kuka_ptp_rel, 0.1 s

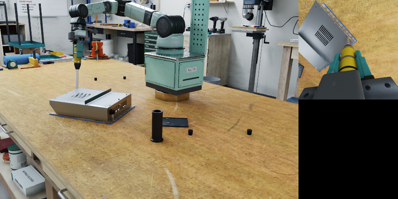R joints 85 74 87 106 112 -70 -159, 425 -262 993, 18 19 -96, -5 -98 -20, 36. Camera 1094 1133 1217, -61 -74 -29, -78 63 1

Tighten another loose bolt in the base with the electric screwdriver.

PTP_REL {A1 -1.40, A2 -0.67, A3 -0.55, A4 -0.35, A5 -0.15, A6 -0.60, A7 0.98}
GRIP(25.9)
